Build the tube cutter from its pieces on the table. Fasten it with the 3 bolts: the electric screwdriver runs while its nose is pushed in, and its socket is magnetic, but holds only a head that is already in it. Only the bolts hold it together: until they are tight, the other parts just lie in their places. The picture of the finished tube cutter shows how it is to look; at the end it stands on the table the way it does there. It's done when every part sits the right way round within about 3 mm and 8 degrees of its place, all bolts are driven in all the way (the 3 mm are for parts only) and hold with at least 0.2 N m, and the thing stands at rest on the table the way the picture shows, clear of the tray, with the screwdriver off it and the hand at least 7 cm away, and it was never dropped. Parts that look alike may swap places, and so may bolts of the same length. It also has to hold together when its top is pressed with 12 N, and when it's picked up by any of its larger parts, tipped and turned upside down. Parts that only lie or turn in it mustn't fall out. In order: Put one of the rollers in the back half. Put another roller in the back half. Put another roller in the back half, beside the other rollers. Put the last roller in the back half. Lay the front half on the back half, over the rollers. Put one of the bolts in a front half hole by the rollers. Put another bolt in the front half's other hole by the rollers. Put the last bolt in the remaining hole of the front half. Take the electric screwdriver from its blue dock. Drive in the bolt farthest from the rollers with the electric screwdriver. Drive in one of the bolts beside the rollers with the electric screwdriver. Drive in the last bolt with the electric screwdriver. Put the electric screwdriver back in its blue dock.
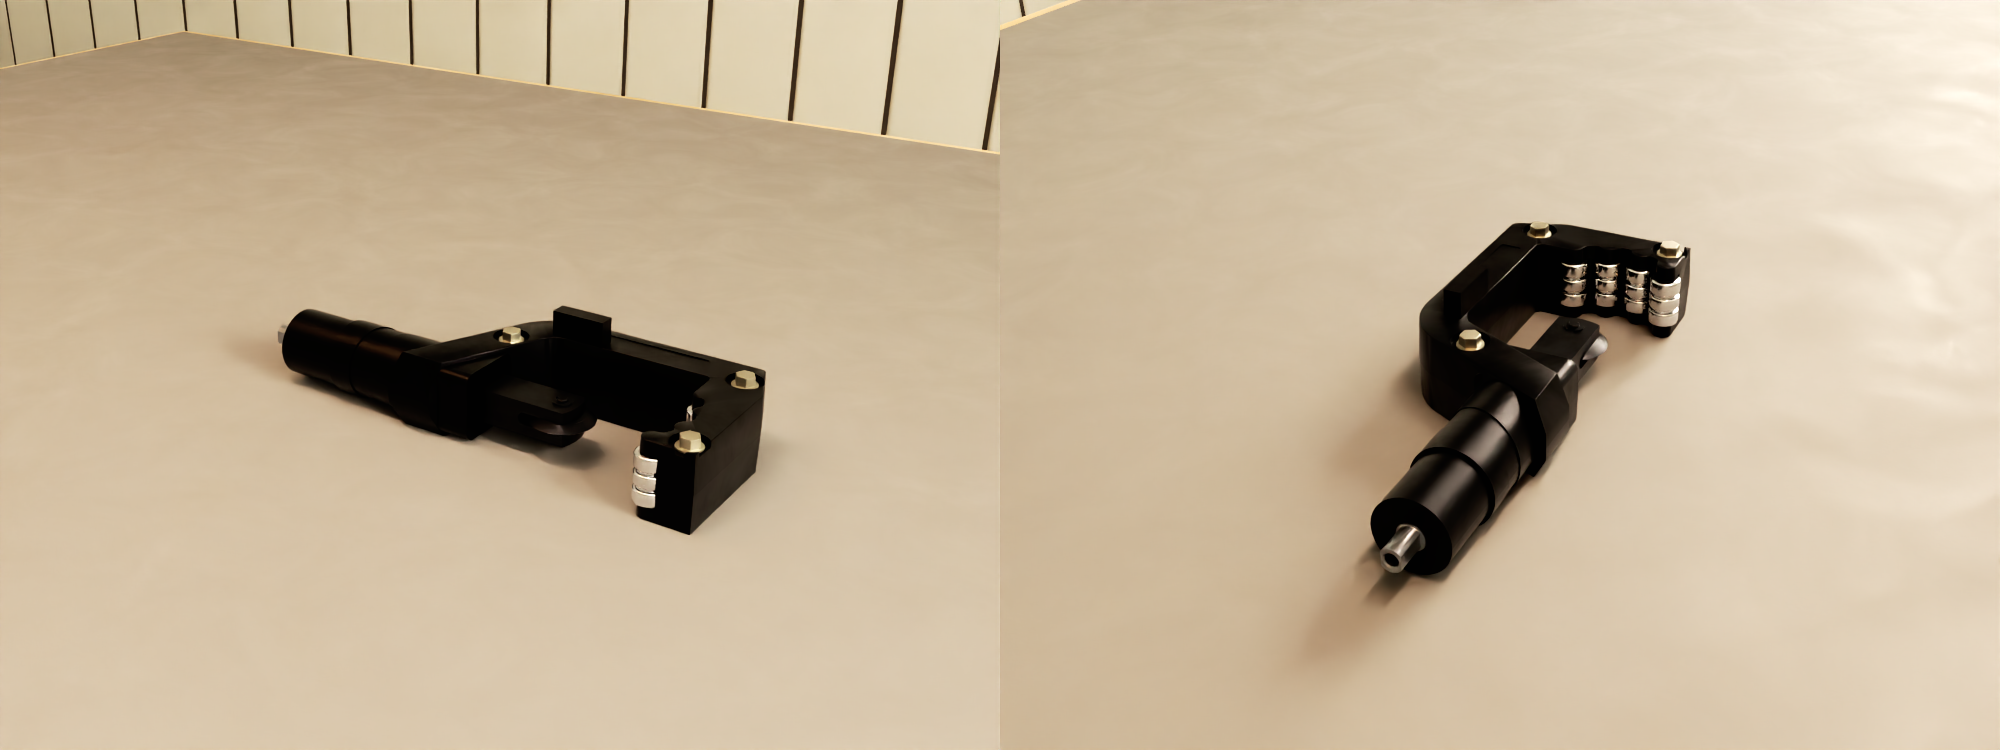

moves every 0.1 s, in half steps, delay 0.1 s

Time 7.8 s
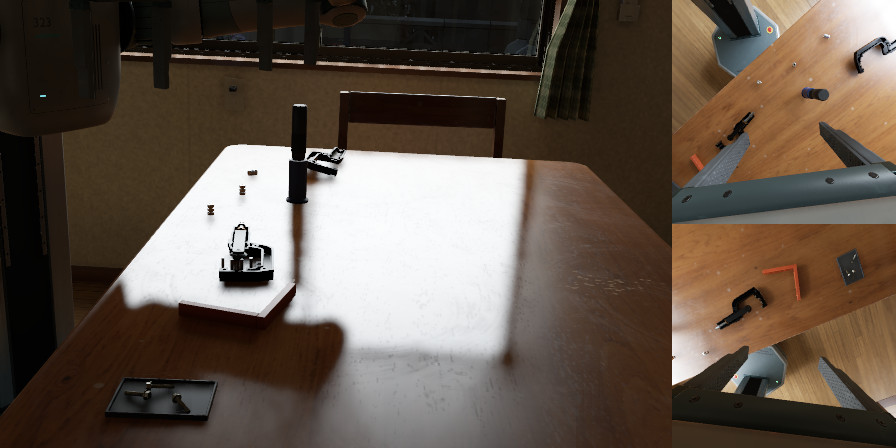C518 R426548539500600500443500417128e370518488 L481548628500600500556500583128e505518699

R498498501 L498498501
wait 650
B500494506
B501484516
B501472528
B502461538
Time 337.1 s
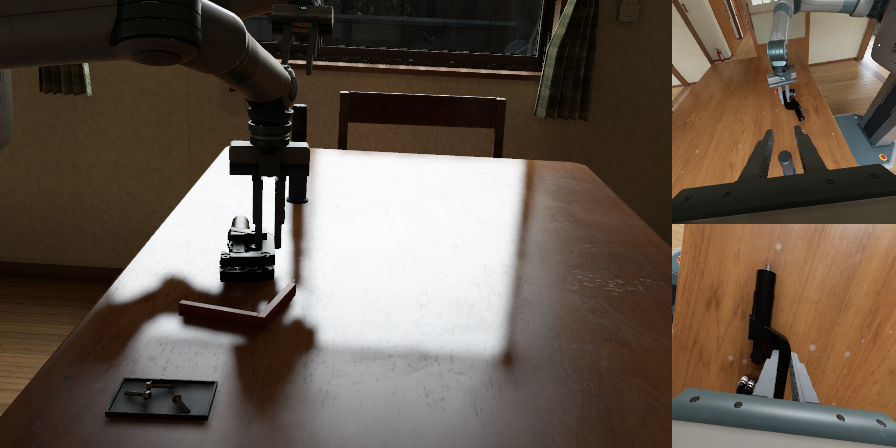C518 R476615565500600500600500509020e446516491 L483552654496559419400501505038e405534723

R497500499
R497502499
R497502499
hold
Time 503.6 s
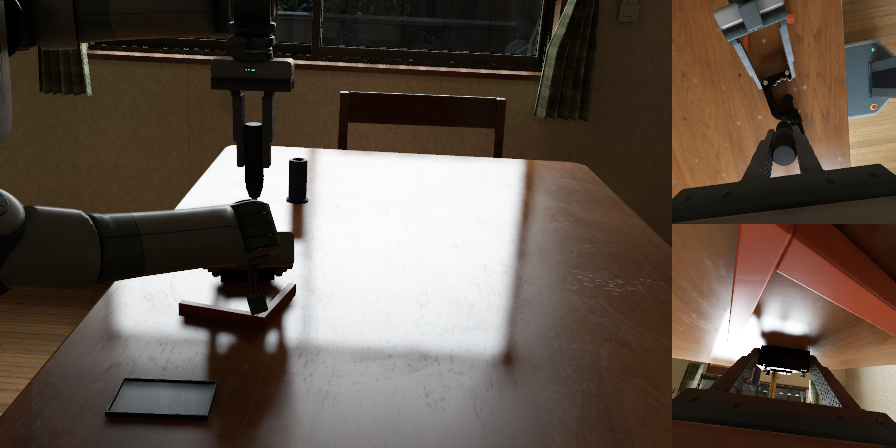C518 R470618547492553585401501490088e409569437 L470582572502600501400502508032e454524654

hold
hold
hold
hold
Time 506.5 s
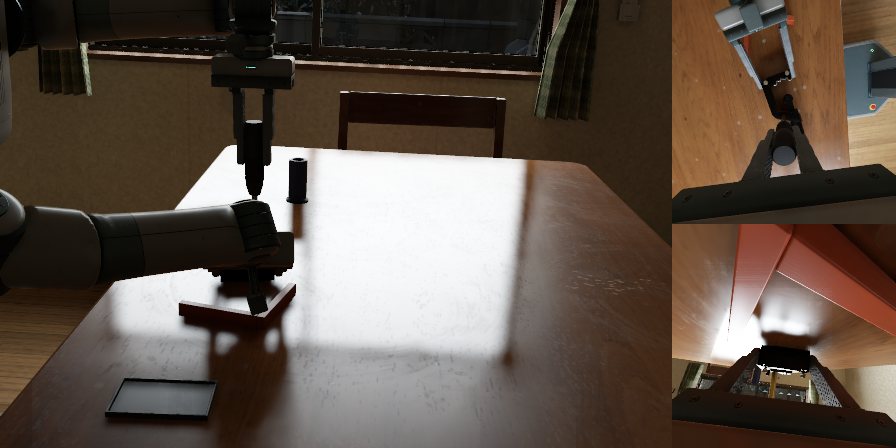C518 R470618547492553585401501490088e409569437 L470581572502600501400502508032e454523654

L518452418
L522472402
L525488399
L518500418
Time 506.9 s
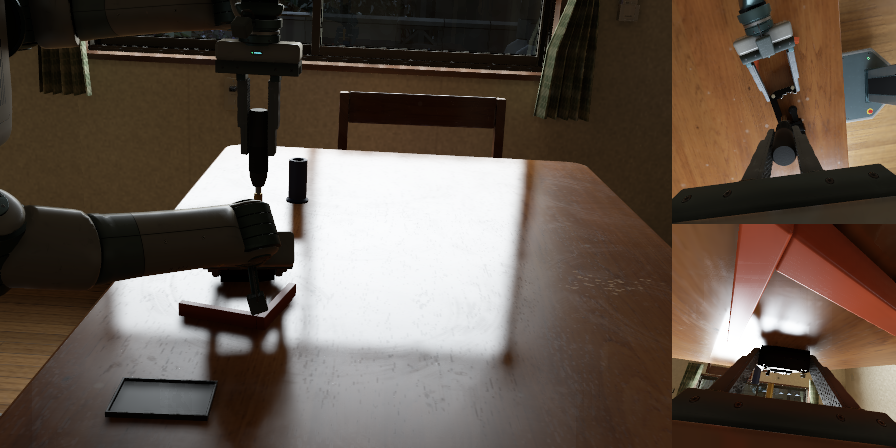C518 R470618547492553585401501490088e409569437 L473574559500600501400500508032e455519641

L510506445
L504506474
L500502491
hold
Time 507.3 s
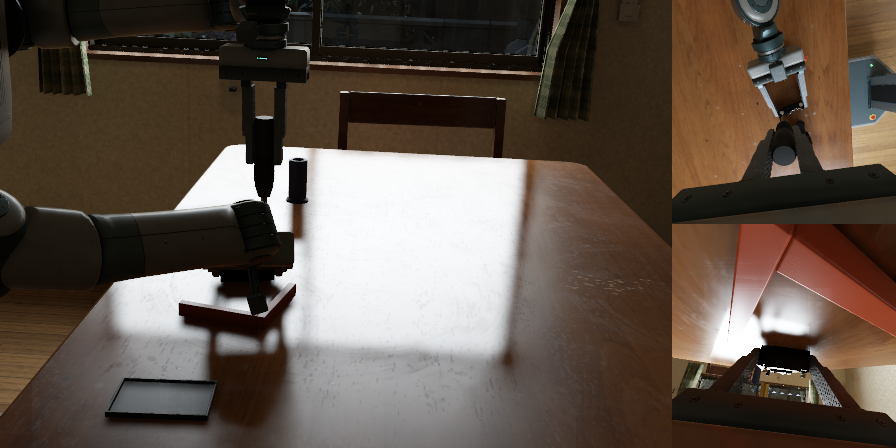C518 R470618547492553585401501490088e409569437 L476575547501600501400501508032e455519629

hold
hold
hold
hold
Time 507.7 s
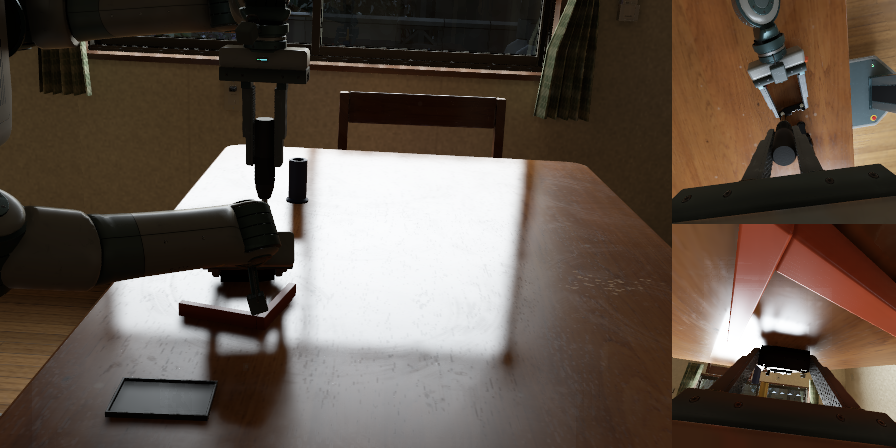C518 R470618547492553585401501490088e409569437 L476575547501600501400501508032e455519628

hold
hold
hold
hold
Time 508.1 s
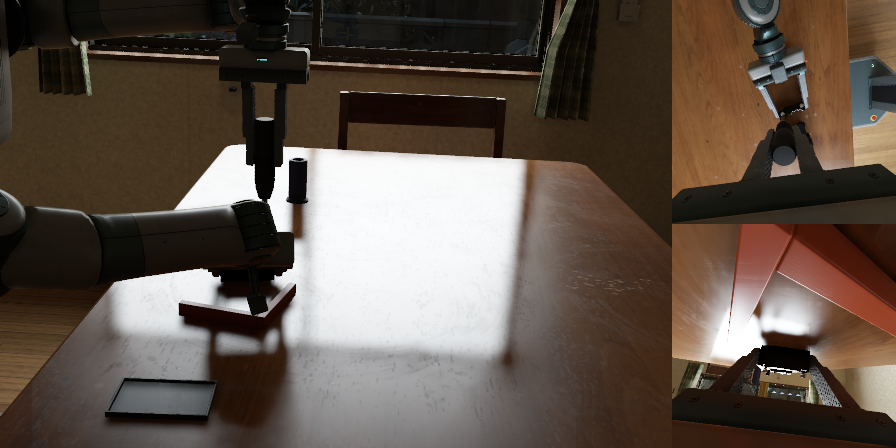C518 R470618547492553585401501490088e409569437 L476575547501600501400501508032e455519628

hold
hold
hold
hold
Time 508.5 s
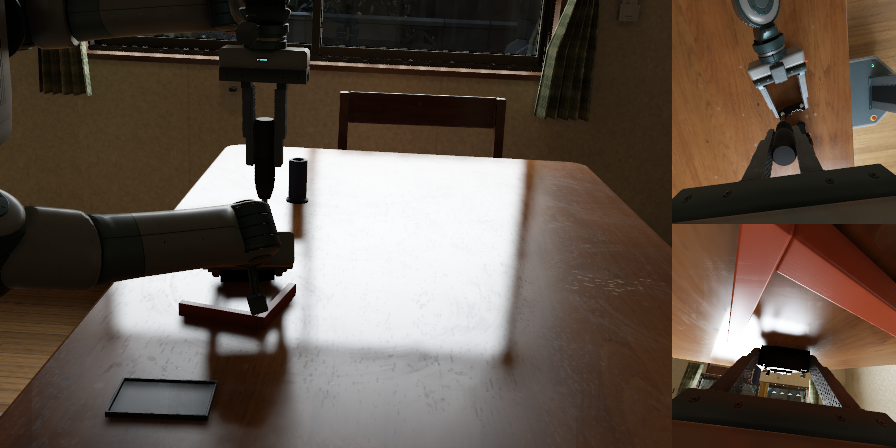C518 R470618547492553585401501490088e409569437 L476575547501600501400501508032e455519628

hold
hold
hold
hold
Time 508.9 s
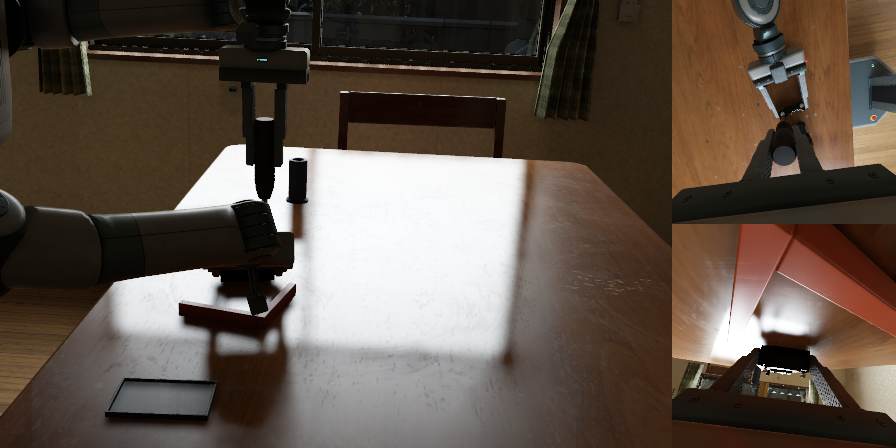C518 R470618547491553585401501490088e409569437 L476575547501600501400501508032e455519628

hold
hold
hold
hold
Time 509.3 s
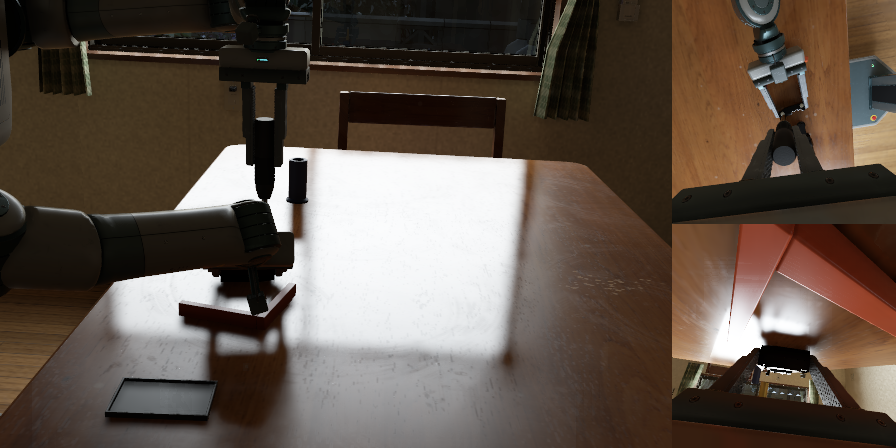C518 R470618547491553585401501490088e409569437 L476575547501600501400501508032e455519628

hold
hold
hold
hold
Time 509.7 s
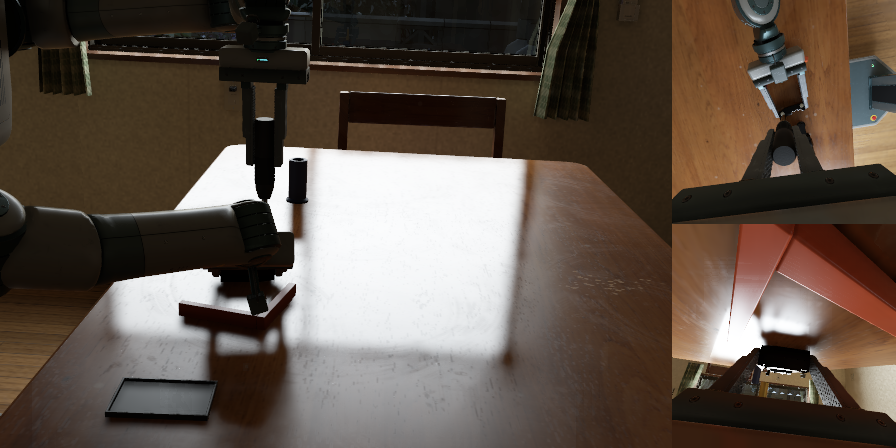C518 R470618547491553585401501490088e409569437 L476575547501600501400501508032e455519628

hold
hold
hold
hold
hold
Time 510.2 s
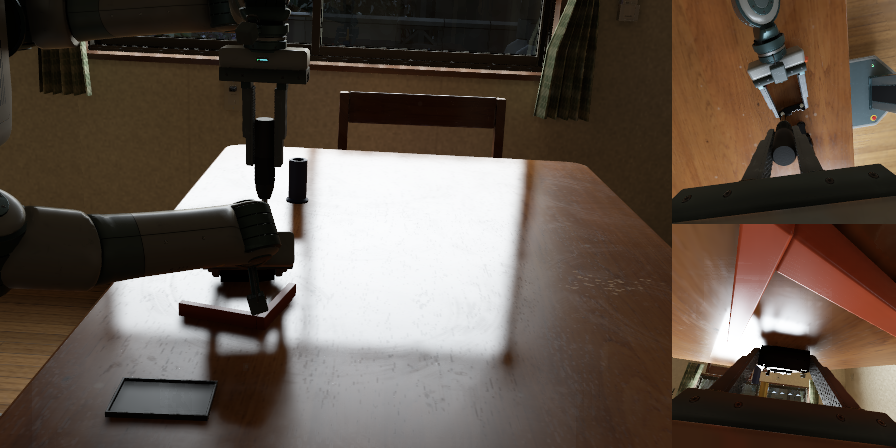C518 R470618547491553585401501490088e409569437 L476575547501600501400501508032e455519628

hold
hold
hold
hold
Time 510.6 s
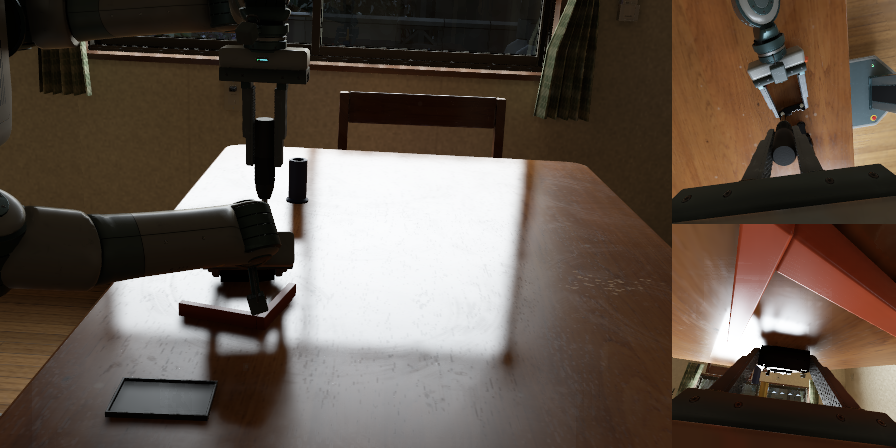C518 R470618547491553585401501490088e409569437 L476575547501600501400501508032e455519628

hold
hold
hold
hold
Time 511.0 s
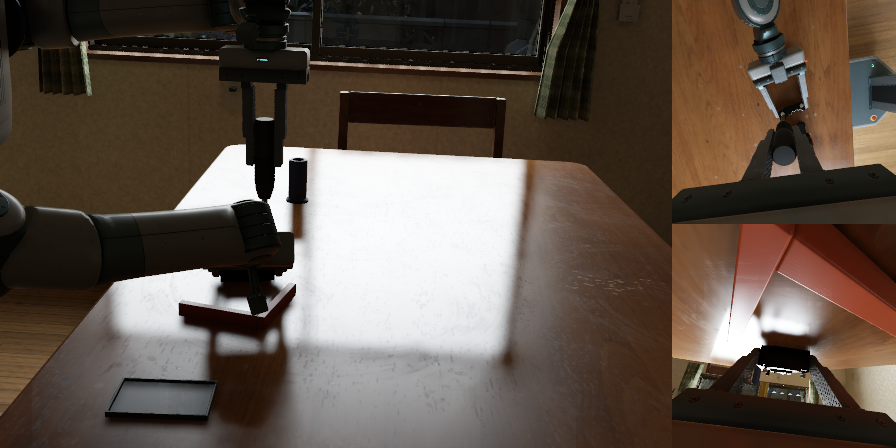C518 R470618547491553585401501490088e409569437 L476575547501600501400501508032e455519628

hold
hold
hold
hold
hold
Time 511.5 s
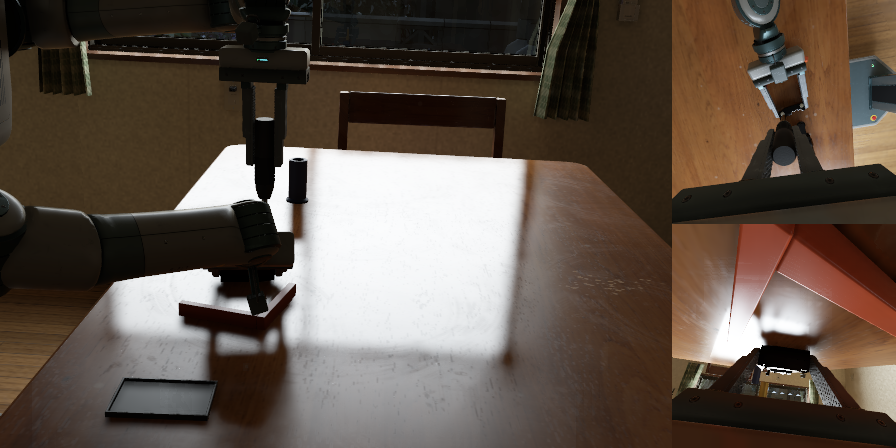C518 R470618547491553585401501490088e409569437 L476575547501600501400501508032e455519628

hold
hold
hold
hold
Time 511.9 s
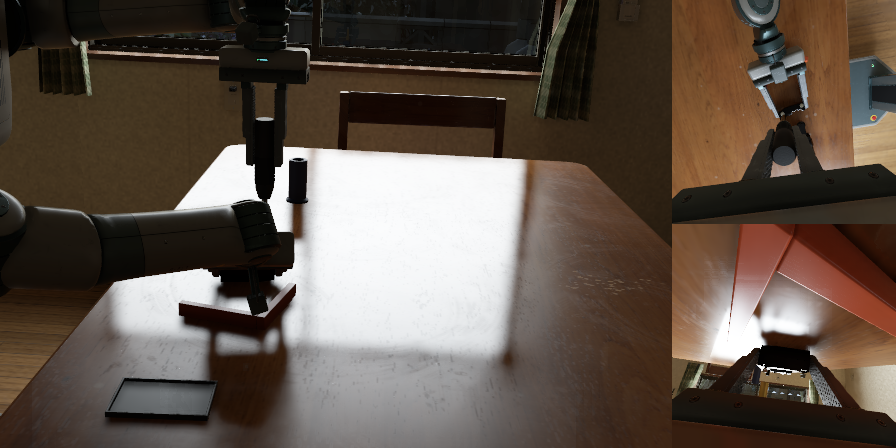C518 R470618547491553585401501490088e409569437 L476575547501600501400501508032e455519628

hold
hold
hold
hold
hold
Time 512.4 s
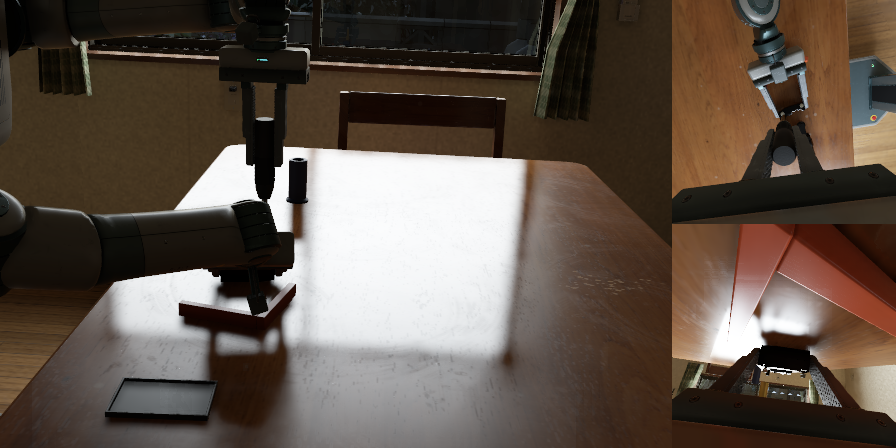C518 R470618547491553585401501490088e409569437 L476575547501600501400501508032e455519628

hold
hold
hold
hold
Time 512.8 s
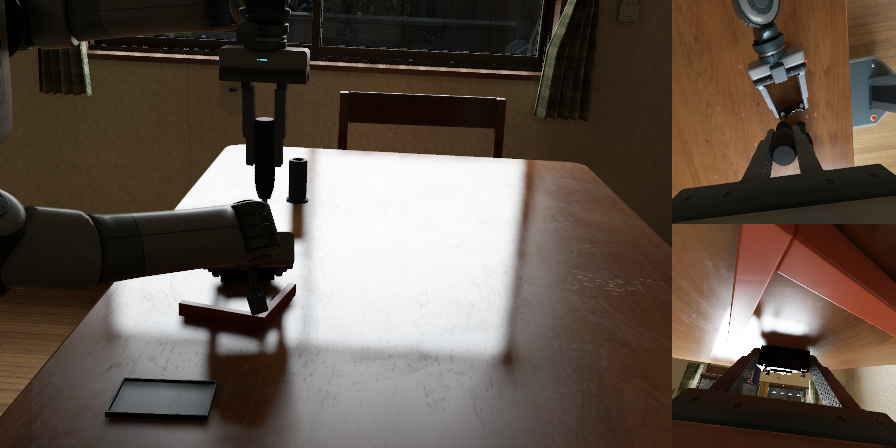C518 R470618547491553585401501490088e409569437 L476575547501600501400501508032e455519628

hold
L500500500
L503506497
L504510494
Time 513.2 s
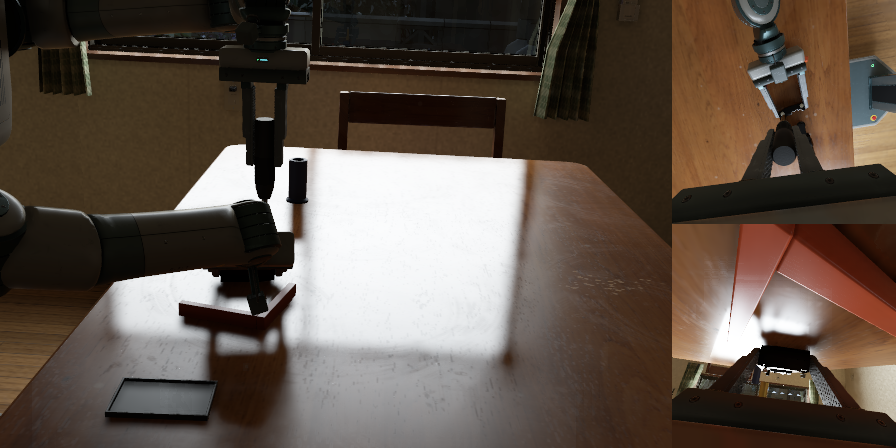C518 R470618547491553585401501490088e409569437 L476575547501600501400501508032e455519628

L501510493
L498506495
L495504498
L496502500
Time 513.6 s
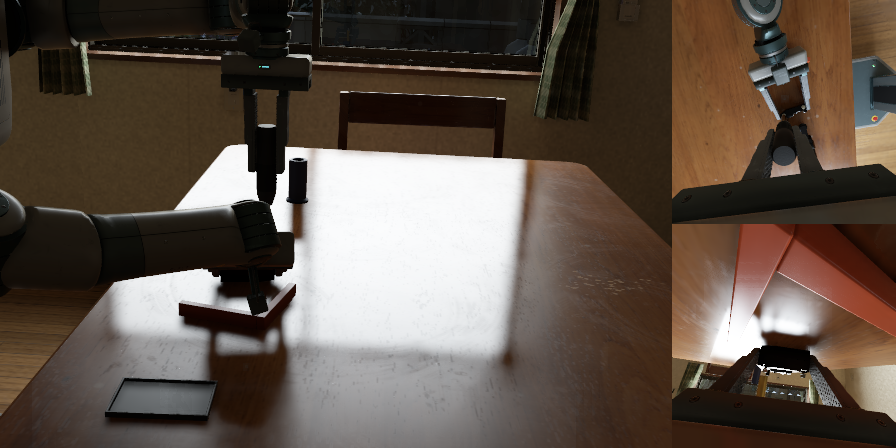C518 R470618547491553585401501490088e409569437 L477577546501600501400501508032e456520627

L496502500
L497502499
L496504502
L497504503
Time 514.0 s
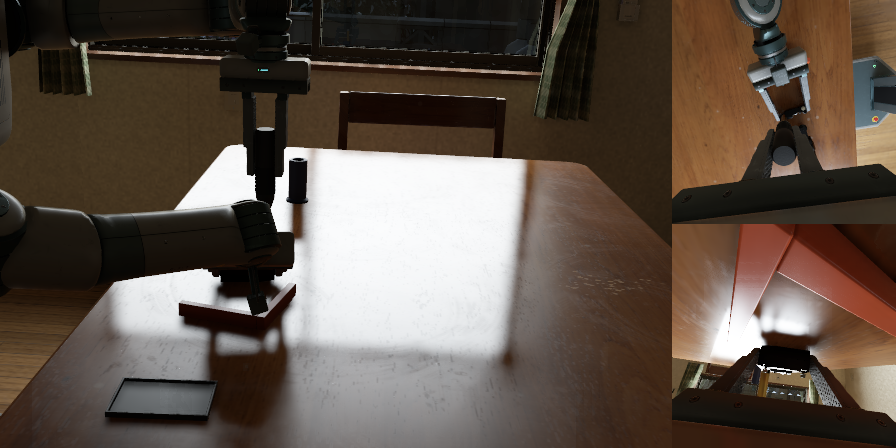C518 R470618547491553585401501490088e409569437 L476579545501600501400501508032e456521626

L499506503
hold
L498506501
L498506501
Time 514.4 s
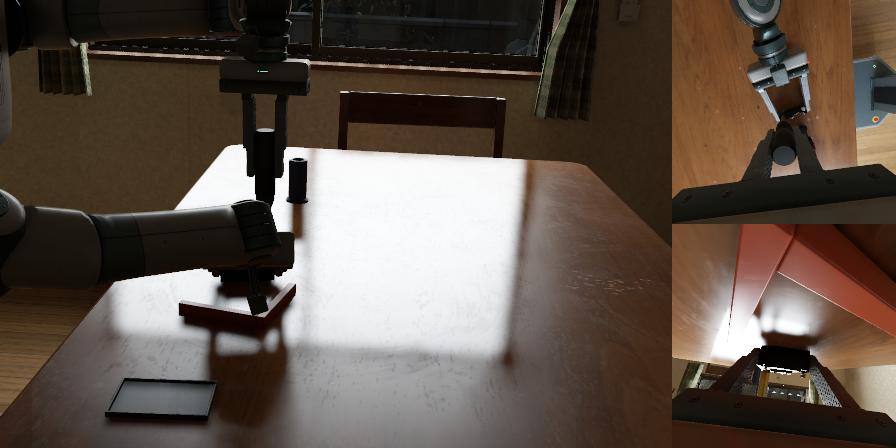C518 R470618547491553585401501490088e409569437 L476579545501600501400501508032e456521626

L499508503
L499508503
L499510503
hold
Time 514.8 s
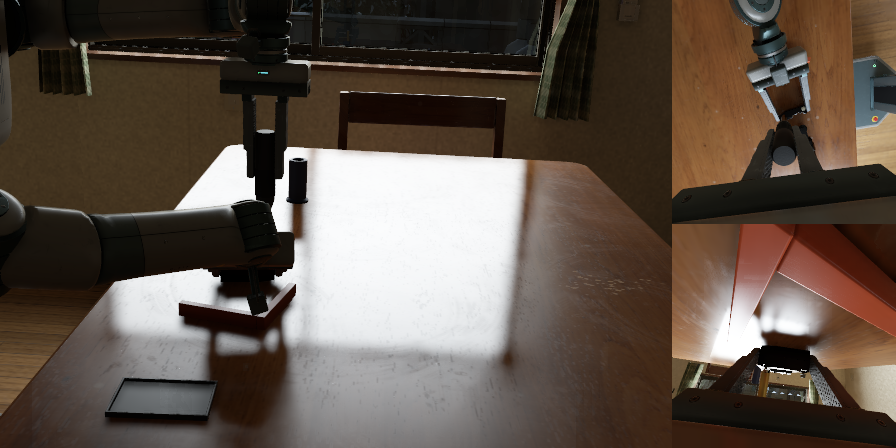C518 R470618547491553585401501490088e409569437 L476579545501600501400501508032e456521626

hold
hold
hold
hold
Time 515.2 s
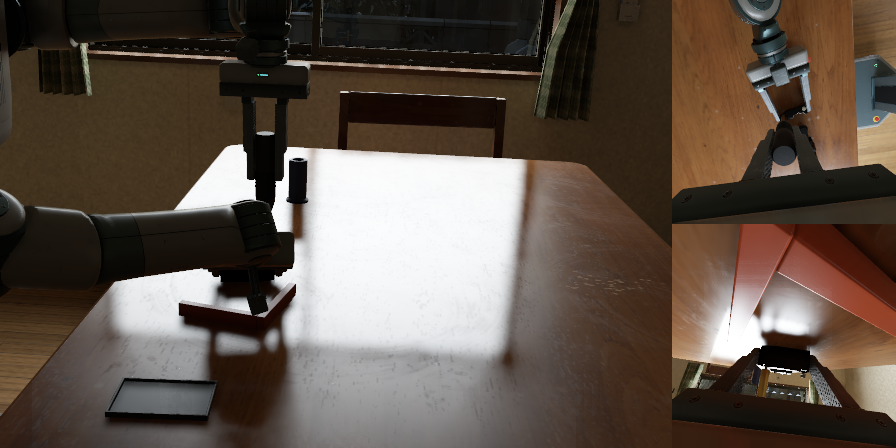C518 R470618547491553585401501490088e409569437 L476580545501600501400501508032e456522626

hold
hold
L496506502
L496510502
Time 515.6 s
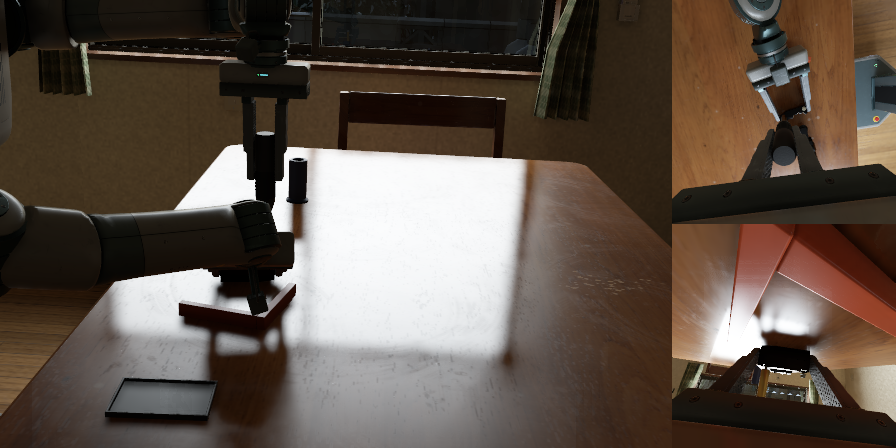C518 R470618547491553585401501490088e409569437 L476580545501600501400501508032e456522626

hold
L498510501
L498510501
hold
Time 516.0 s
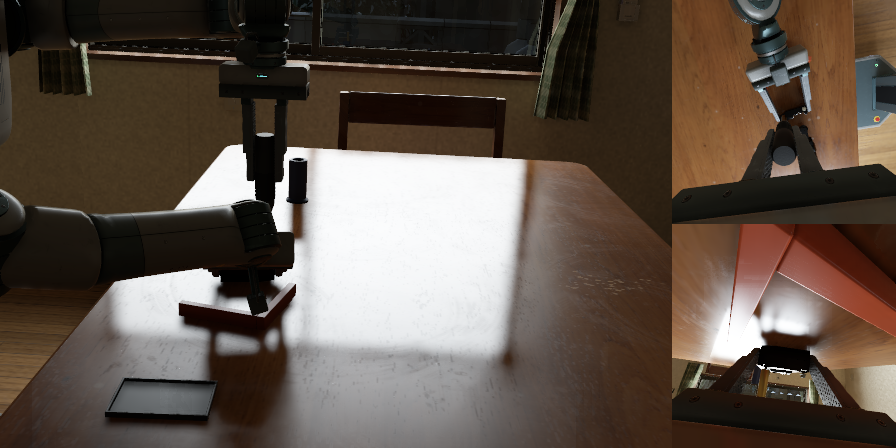C518 R470618547491553585401501490088e409569437 L476581545502600501400502508032e456522626

L496510502
L496510502
L496510502
L498512501
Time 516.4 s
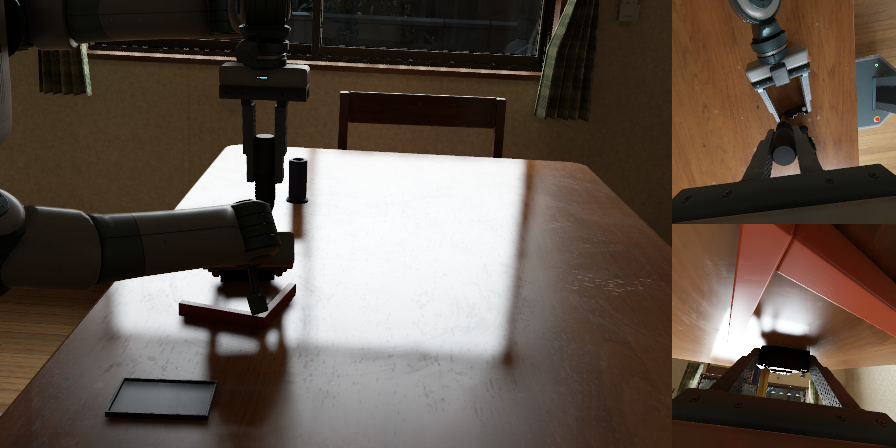C518 R470618547491553585401501490088e409569437 L476581545502600501400502508032e456522626

hold
hold
hold
L496512502
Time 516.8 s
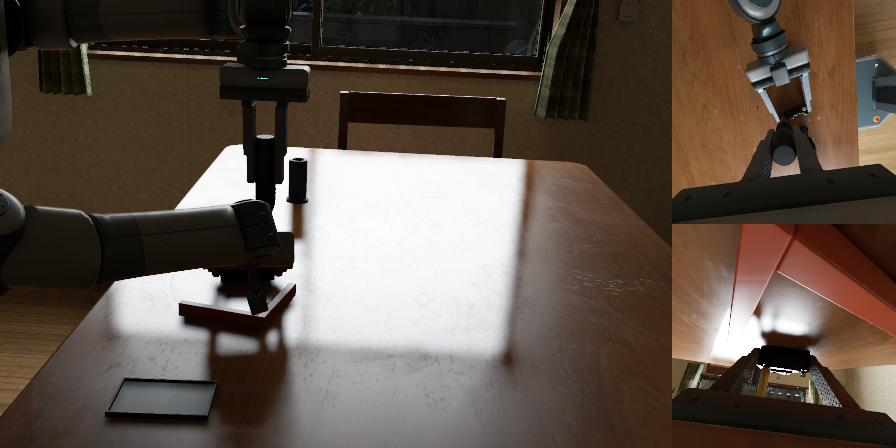C518 R470618547491553585401501490088e409569437 L476581545502600501400501508032e456522626

hold
hold
L496512502
hold
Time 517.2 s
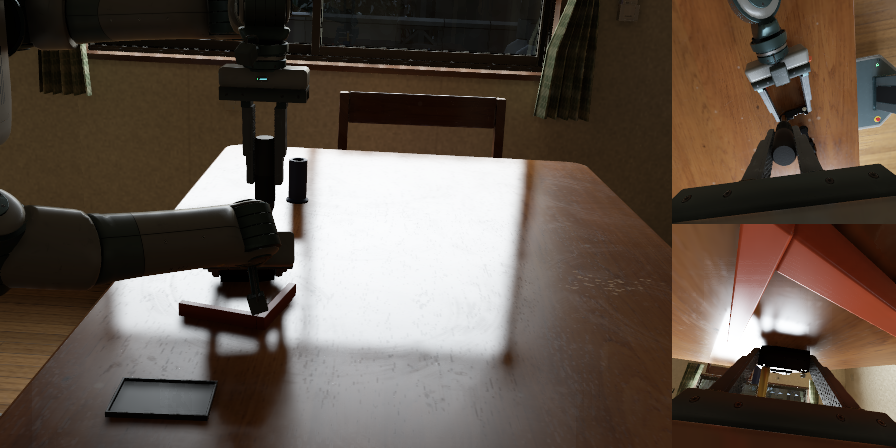C518 R470618547491553585401501490088e409569437 L476582545502600501400502508032e456523626

hold
L498512501
hold
L496512502
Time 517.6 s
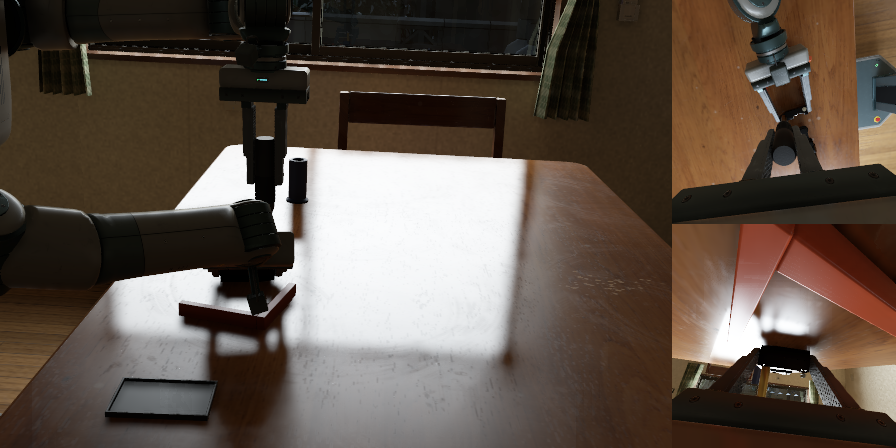C518 R470618547491553585401501490088e409569437 L476582545502600501400501508032e456523626

hold
hold
hold
hold
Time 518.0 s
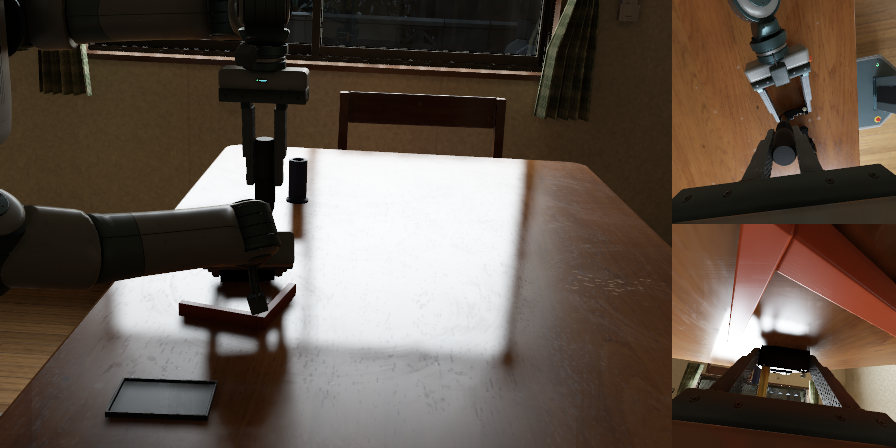C518 R470618547491553585401501490088e409569437 L476582545502600501400502508032e456523626

hold
L496512502
hold
hold
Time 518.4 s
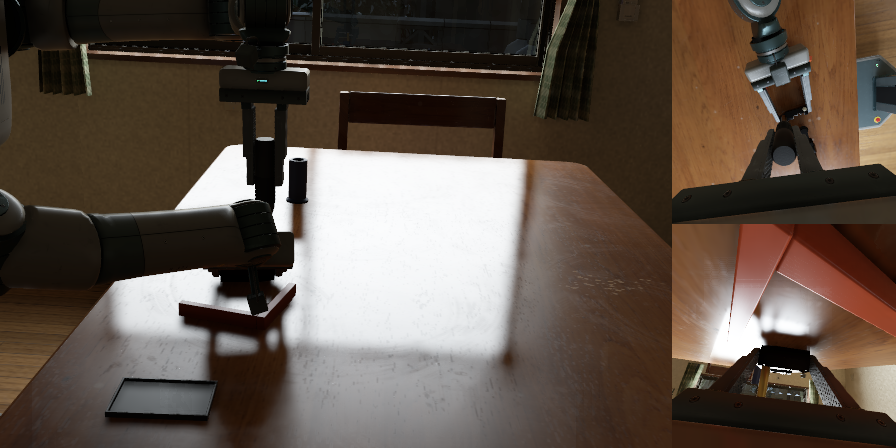C518 R470618547491553585401501490088e409569437 L476582545502600501400502508032e456523626

hold
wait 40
L498508501
L497504503
L495494502
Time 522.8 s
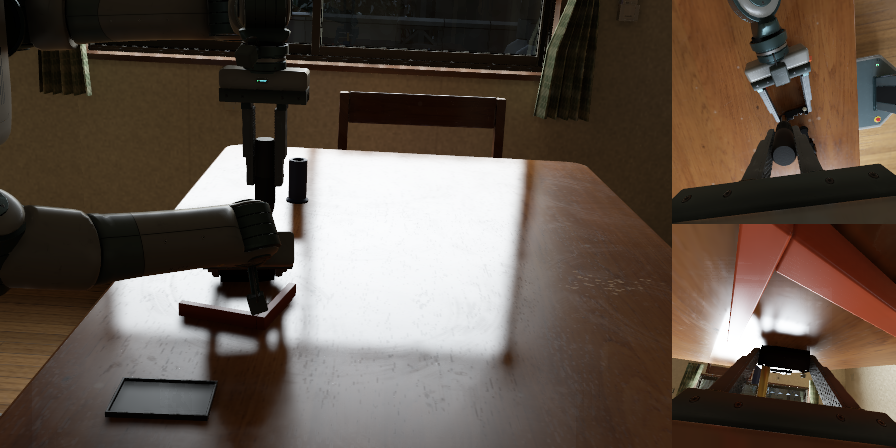C518 R470618546492553585401501490088e409569437 L476582545502600501400502508032e456523626

L486478504
L475466502
L454458501
L436458498
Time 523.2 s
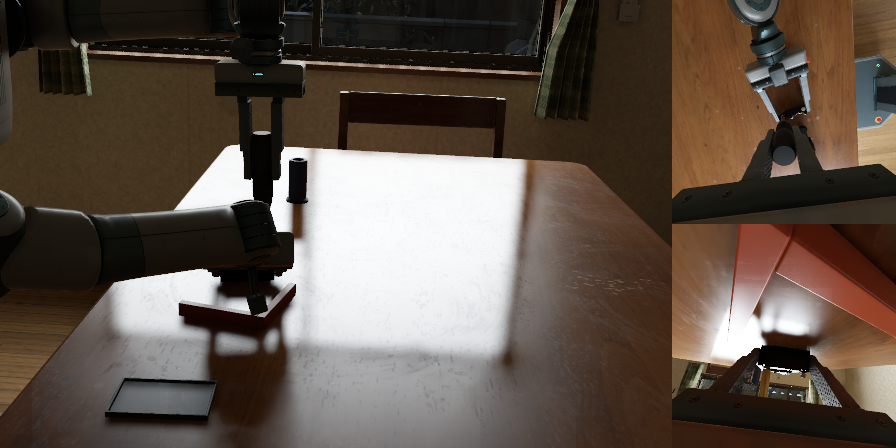C518 R470618546491553585401501490088e409569437 L474579545502600501400502508032e456521627

L432474495
L439490496
L453500497
L470502500
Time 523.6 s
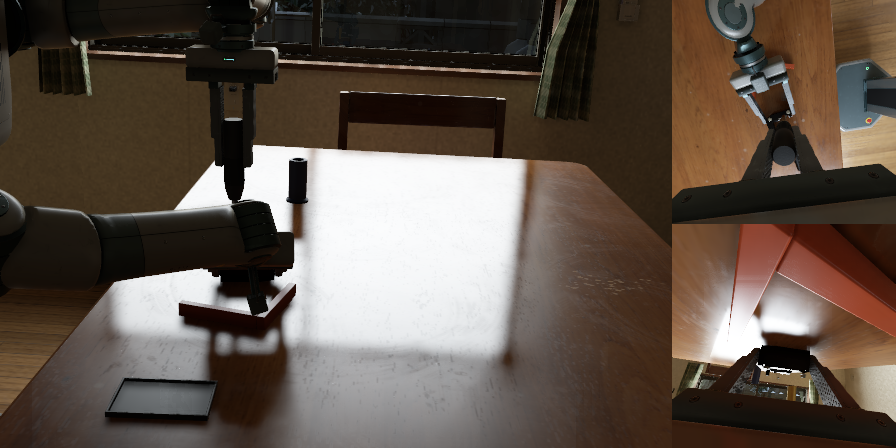C518 R470618546491553585401501490088e409569437 L463575544502600501400502508032e455519627

L485502500
hold
hold
hold
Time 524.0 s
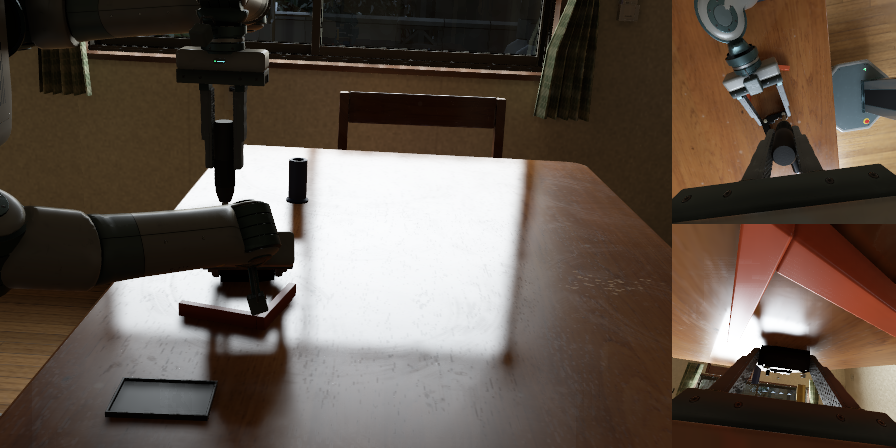C518 R470618546491553585401501490088e409569437 L461576544501600501400501508032e455519627

hold
hold
hold
hold
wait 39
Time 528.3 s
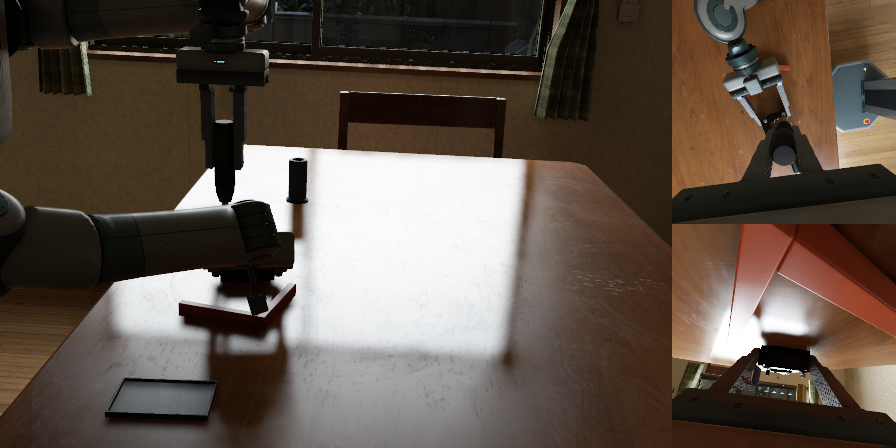C518 R470618546491553585401501489088e409569437 L461576544501600501400501508032e455519627

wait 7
L498498501
L497500499
L496502495
L495504494
L496504495
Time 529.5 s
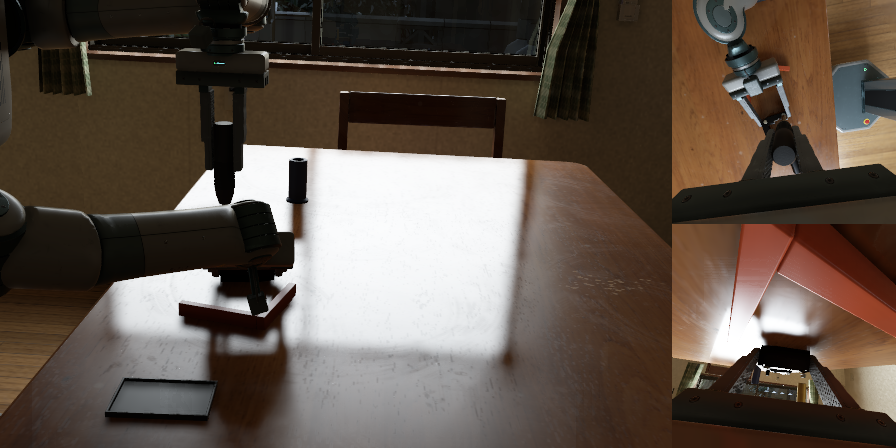C518 R470618546491553585401501489088e409569437 L461577543501600501400501508032e456519627

L497504497
L498504501
hold
L499502503
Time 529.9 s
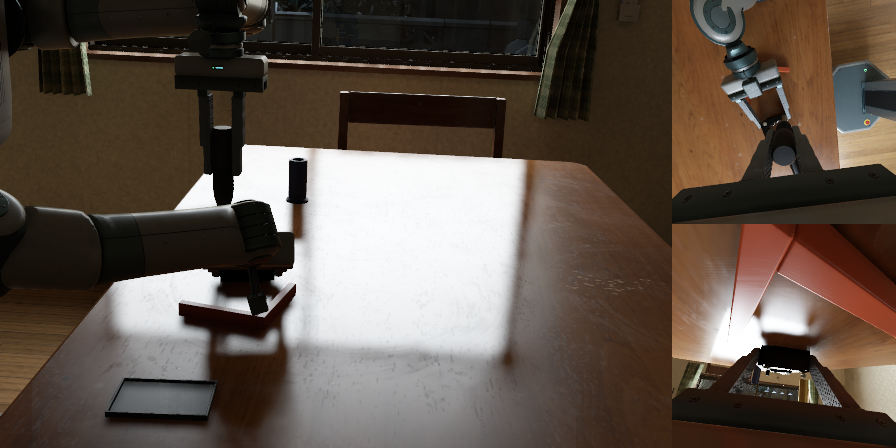C518 R470618546491553585401501489088e409569437 L460578542501600501400501508032e456520626

L498504501
L498504501
L496504502
L496506502
